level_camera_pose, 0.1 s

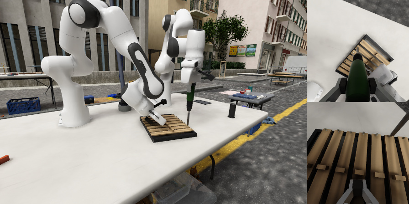R 47 315 792, 66 69 29, 41 -1 -91, 0. L 197 122 755, -1 100 1, -55 0 -83, 38. Camera 355, 0 25 97, 100 -2 0
R512579448566569529541499409000 L549531439499600501445500417038

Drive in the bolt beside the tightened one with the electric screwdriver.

R512580448566569530541500409000 L549531439499600501445500417028
